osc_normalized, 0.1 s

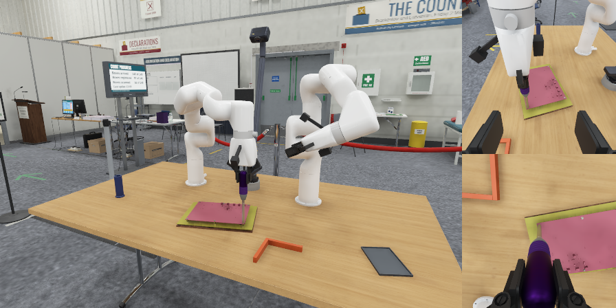R 447 154 221, 2 1 -100, 10 -100 0, 31. L 399 331 330, 0 -90 -43, -100 0 0, 80. Camera 1371 569 547, -87 -44 -23, -45 89 -1

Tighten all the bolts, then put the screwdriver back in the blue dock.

[0.005, 0.000, -0.006, 0.000, 0.000, 0.000, 1.00, 0.000, 0.000, 0.000, 0.000, 0.000, 0.000, -0.81]
